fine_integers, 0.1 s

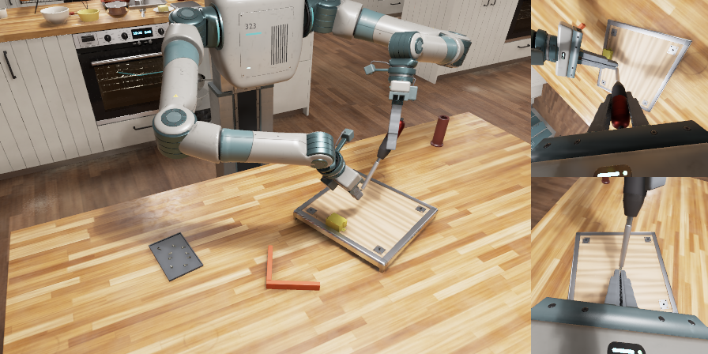R 606 55 110, -11 61 -78, 99 17 -1, 2. L 597 154 241, 34 -26 -90, -66 61 -43, 32. Camera 1320 -554 820, -74 34 -58, 42 91 0
60605,5512,10999,-16552,-19599,-5676,172,59713,15412,24053,-11628,26269,-5677,3225

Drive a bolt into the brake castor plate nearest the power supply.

60596,5688,11239,-16431,-19411,-5859,0,59690,15443,24133,-11633,26267,-5682,2224
